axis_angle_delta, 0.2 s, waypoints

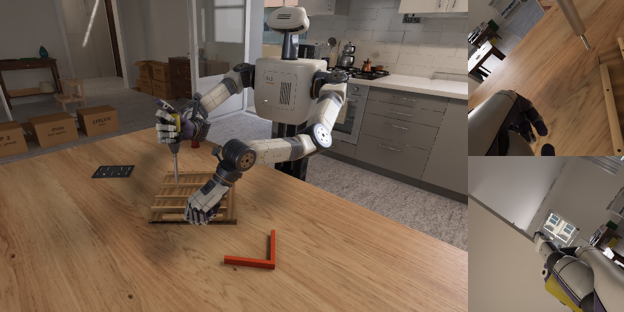R 784 51 340, 51 82 25, 80 -56 20, 0, tips 68 94 79, 24 55 92, 5 48 87, -11 44 82, -29 48 77. L 780 119 63, 0 0 -100, -91 42 0, 3, tips 18 -33 107, 18 -60 108, 6 -43 74, -10 -40 66, -21 -39 60. Base. Camera 1230 539 564, -74 -52 -43, -58 81 1

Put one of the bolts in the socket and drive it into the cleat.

right position: 0.1 0.1 -2.2; rotation: -0.90 0.44 0.02 0.3; thumb: -0.3 0.1 0.2; index: -0.2 -0.2 -0.5; middle: 0.0 0.0 -0.6; ring: 0.0 -0.1 -0.6; little: 0.0 -0.1 -0.2
left position: 0.0 0.1 -1.0; gripper: 0.4; thumb: 0.0 0.0 0.0; index: -0.1 -0.1 0.0; middle: 0.0 0.0 0.1; ring: 0.0 -0.1 0.0; little: 0.0 0.0 0.0
base: 0.0 0.0 0.0
